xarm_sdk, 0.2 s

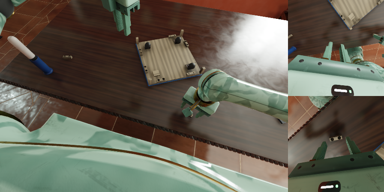R 367 -122 811, -1 1 -100, 35 94 1, 62. L 482 194 1047, 0 0 -100, -42 -91 0, 24. Base. Camera 138 18 1321, 42 13 -90, 29 -96 0
right.set_servo_cartesian([367.1, -121.6, 810.8, 179.6, -0.5, 159.7])
right.set_gripper_position(477)
left.set_servo_cartesian([482.2, 193.5, 1046.9, -179.9, 0.2, -25.0])
left.set_gripper_position(184)
base.move(0.0, 0.0, 0.0)

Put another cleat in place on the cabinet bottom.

right.set_servo_cartesian([368.1, -123.4, 801.4, 180.0, -0.3, 159.2])
left.set_servo_cartesian([482.3, 193.7, 1046.8, -179.9, 0.2, -25.0])
